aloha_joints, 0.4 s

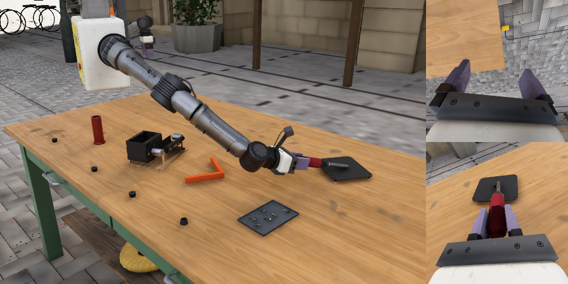R joints 52 77 -96 43 -134 -41 55, 482 -808 829, 96 -4 -26, -5 -100 0, 31. L joints -10 74 29 130 89 -115 35, 313 456 985, 0 0 -100, 0 100 0, 94. Torso joints 258. Base. Camera -198 -1709 1363, 36 85 -39, 92 -39 -2
[-0.168, 1.285, 0.508, 2.274, 1.561, -2.004, 0.604, 1.00, 0.914, 1.343, -1.670, 0.746, -2.340, -0.708, 0.968, 0.33, 0.258, 0.000, 0.000, 0.000]

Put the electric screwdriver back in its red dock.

[-0.168, 1.285, 0.507, 2.275, 1.561, -2.002, 0.606, 1.00, 0.918, 1.316, -1.685, 0.671, -2.366, -0.749, 1.016, 0.00, 0.258, 0.000, 0.000, 0.000]
